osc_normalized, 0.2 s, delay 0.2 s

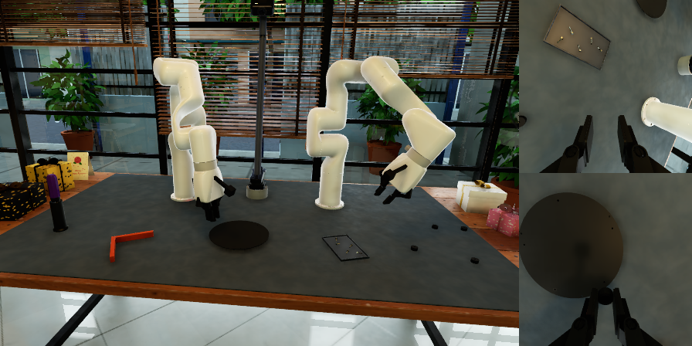R 431 -108 99, 5 12 -99, 87 -49 -2, 20. L 342 473 160, -18 -48 -86, -68 -57 46, 33. Camera 1378 136 528, -95 -9 -29, -10 100 2

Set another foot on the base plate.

[-0.009, 0.000, -0.083, -0.023, 0.003, 0.002, 0.99, -0.111, 0.260, -0.083, 0.131, -0.084, -0.059, 0.26]
